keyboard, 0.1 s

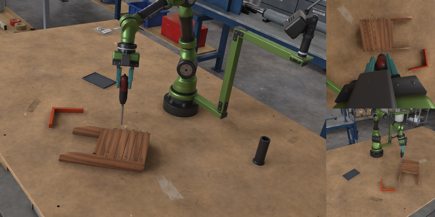R -66 686 1306, 1 96 -28, -100 0 -3, 31. Camera 1696, 6 51 86, 99 -11 0

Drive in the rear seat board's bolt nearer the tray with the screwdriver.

> x31
